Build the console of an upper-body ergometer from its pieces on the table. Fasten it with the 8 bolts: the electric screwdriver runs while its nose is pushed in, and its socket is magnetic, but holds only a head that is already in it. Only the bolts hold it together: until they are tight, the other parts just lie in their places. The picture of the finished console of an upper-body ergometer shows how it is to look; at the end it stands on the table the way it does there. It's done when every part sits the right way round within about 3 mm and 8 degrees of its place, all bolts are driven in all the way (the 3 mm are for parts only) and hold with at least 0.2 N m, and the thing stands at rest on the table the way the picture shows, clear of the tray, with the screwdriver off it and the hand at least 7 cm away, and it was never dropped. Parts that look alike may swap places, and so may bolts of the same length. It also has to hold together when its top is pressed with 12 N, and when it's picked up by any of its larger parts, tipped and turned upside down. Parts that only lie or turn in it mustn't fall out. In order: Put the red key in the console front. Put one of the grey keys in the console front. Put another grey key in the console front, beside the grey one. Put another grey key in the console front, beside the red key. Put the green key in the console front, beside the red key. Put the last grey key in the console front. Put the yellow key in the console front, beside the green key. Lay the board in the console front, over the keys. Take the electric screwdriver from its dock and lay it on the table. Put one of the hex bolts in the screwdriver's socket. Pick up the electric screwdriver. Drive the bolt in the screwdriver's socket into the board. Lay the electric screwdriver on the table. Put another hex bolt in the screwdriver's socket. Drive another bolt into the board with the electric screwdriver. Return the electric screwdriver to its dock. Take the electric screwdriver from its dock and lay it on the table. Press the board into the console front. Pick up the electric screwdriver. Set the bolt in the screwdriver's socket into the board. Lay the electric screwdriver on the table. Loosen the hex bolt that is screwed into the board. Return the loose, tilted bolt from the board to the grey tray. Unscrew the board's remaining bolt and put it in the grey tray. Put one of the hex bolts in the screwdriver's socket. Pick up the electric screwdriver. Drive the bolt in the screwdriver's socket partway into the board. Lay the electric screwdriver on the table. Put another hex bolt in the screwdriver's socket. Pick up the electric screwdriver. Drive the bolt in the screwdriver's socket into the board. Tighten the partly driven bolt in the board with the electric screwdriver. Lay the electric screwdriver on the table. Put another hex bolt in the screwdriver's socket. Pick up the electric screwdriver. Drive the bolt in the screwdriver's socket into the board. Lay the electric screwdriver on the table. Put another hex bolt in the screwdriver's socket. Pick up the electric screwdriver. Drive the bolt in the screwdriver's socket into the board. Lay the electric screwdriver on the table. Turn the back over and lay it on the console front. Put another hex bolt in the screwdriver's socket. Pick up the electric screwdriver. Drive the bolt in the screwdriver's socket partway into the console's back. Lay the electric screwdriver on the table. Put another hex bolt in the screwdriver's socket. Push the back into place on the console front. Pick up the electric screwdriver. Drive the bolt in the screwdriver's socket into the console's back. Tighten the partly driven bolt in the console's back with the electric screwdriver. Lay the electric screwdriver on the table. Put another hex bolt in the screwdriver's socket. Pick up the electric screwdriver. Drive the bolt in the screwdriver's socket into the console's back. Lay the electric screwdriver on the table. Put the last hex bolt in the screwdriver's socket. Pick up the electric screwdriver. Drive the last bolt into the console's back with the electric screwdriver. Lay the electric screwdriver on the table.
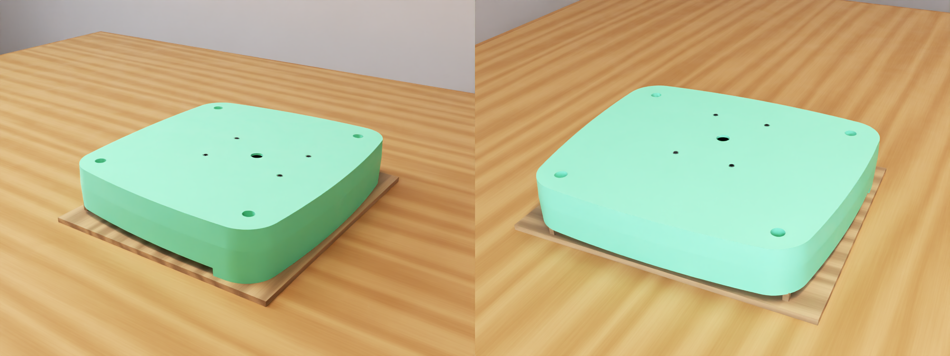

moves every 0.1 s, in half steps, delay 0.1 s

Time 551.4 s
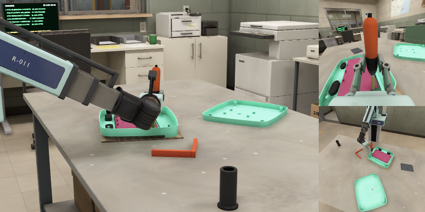C513 R493579629513494599599504488029e467571564

hold
hold
hold
hold
